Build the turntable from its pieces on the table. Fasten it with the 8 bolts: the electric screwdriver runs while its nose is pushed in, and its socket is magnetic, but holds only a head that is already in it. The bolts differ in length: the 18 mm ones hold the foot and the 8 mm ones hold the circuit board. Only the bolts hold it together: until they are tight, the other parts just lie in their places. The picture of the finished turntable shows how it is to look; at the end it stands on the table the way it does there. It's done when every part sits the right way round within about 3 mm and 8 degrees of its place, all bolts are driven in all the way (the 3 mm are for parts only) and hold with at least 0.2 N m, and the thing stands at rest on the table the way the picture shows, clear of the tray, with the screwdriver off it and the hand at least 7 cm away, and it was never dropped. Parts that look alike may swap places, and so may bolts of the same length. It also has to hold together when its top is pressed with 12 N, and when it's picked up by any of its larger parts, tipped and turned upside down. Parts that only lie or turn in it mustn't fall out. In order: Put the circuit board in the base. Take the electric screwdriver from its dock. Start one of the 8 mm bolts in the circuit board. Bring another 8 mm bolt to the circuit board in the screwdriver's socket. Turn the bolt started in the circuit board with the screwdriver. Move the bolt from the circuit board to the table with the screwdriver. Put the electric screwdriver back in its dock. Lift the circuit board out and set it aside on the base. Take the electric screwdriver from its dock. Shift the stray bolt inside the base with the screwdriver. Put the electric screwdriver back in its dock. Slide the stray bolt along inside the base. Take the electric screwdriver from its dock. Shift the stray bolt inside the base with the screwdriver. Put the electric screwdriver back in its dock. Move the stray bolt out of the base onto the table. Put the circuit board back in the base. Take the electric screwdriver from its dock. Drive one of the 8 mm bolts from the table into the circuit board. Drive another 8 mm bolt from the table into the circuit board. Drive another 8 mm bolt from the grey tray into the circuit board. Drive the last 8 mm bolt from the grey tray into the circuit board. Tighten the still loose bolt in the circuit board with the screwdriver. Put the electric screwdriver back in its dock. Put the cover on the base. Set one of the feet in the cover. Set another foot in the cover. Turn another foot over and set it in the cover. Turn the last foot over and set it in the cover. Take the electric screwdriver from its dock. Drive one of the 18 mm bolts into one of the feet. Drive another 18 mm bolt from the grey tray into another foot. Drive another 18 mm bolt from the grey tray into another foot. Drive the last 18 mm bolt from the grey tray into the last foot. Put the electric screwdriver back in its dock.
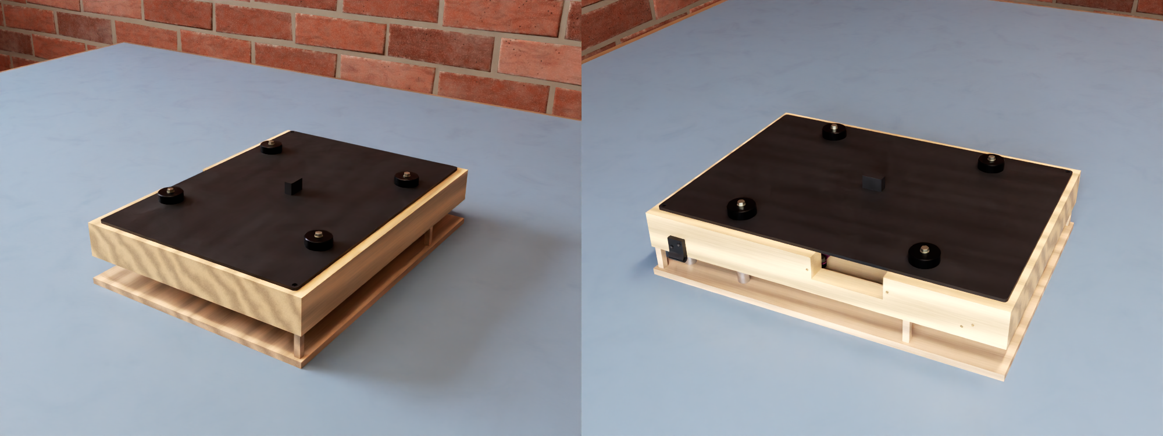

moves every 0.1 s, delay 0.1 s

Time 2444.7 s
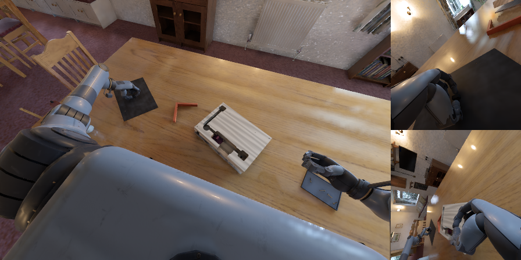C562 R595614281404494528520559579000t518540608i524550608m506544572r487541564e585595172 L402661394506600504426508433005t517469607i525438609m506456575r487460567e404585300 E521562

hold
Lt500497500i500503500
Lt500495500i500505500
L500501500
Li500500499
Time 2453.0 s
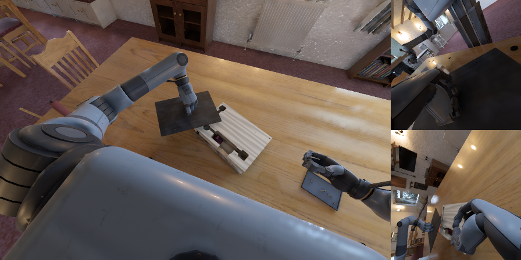C562 R595613281404494528520559579000t518540608i524550608m506544572r487541564e585595172 L492637348503600493452508587000t517461607i525443609m506455564r486457556e420588312 E521562

L542498480500522499500e532489521
L541498480500522499500e533485521
L538499480500522500500e536485519
L538498480500522500500e540484517
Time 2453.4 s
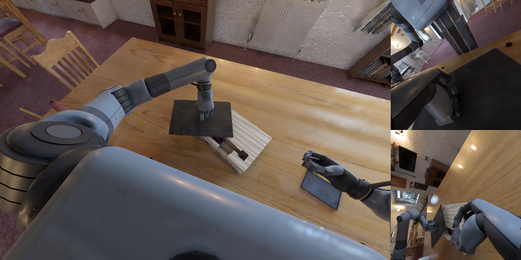C562 R595614281404494528520559579000t518540608i524550608m506544572r487541564e585595172 L512637338500600492488508599000t517461607i525443609m506455564r486457556e439584322 E521562

L538499480500522500500e543483515
L538501479500522500500e546486509
L538501480500522499500e549485505
L539499481500522499500e552482502
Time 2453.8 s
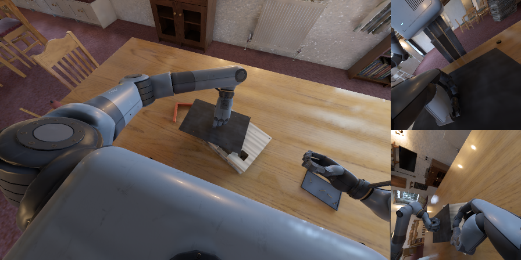C562 R595614281404494528520559579000t518540608i524550608m506544572r487541564e585595172 L527638331497600492518508598000t517461607i525443609m506455564r486457556e454579326 E521562

L538500482500521500500e552482497
L534502484500519500500
L525504487500514500500e537492489
L516508490501509499500e526491492
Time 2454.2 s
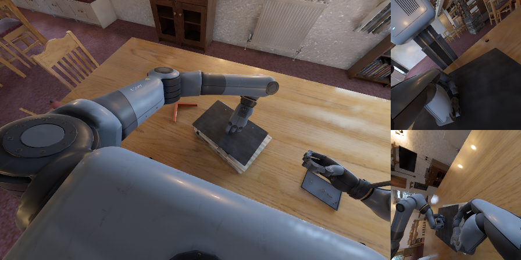C562 R595613281404494528520559579000t518540608i524550608m506544572r487541564e585595172 L543639323494600493549509587000t517461607i525443609m506455564r486457556e480571323 E521562

L507508496501505499500
L502507500
hold
hold
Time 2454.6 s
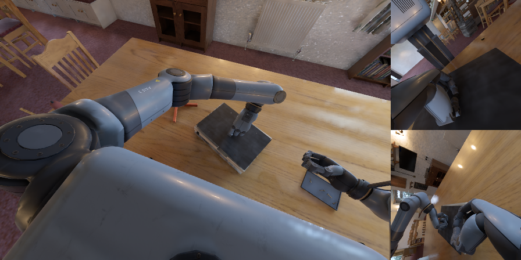C562 R595614281404494528520559579000t518540608i524550608m506544572r487541564e585595172 L545642322495600494553508585000t517461607i525443609m506455564r486457556e485571321 E521562

L500500500
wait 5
Lt503493497
hold
hold
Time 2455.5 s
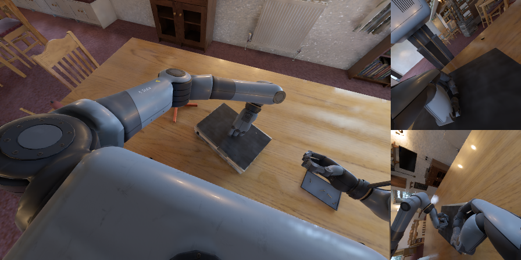C562 R595614281404494528520559579000t518540608i524550608m506544572r487541564e585595172 L545642322495600494553508585000t517461607i525443609m506455564r486457556e485571321 E521562

hold
hold
hold
hold
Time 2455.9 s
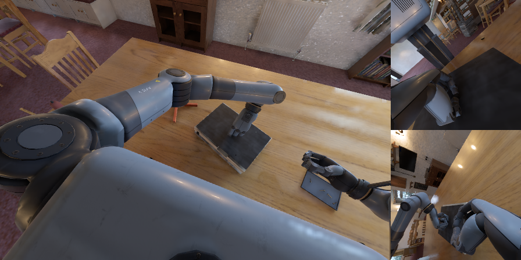C562 R595614281404494528520559579000t518540608i524550608m506544572r487541564e585595172 L545642322495600494553508585000t518461607i525443609m506455564r486457556e485571321 E521562

hold
hold
hold
hold
hold
hold
hold
hold
hold
hold
hold
hold
hold
hold
hold
hold
hold
hold
hold
Lt502493496
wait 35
Lt501493497
hold
hold
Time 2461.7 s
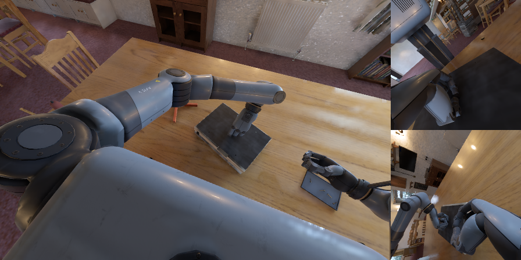C562 R595614281404494528520559579000t518540608i524550608m506544572r487541564e585595172 L545642322495600494553508585000t517461607i525443609m506455564r486457556e485571321 E521562

hold
hold
hold
hold
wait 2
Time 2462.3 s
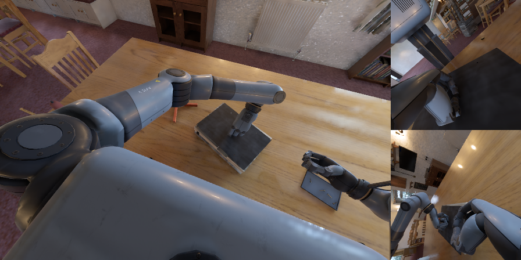C562 R595614281404494528520559579000t518540608i524550608m506544572r487541564e585595172 L545642322495600494553508585000t517461607i525443609m506455564r486457556e485571321 E521562

L500501501
L500503501
L501504502500501500500
L501504502500501499500
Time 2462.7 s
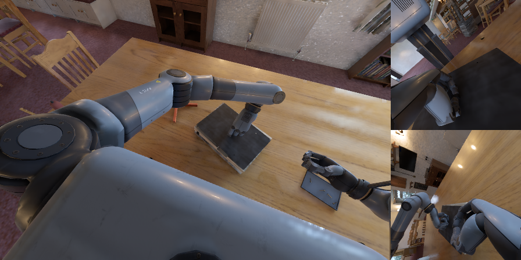C562 R595614281404494528520559579000t518540608i524550608m506544572r487541564e585595172 L546643323495600494553508584000t517461607i525443609m506455564r486457556e486571321 E521562

L501504502
L500503502t502492496
L500503501
L499503500
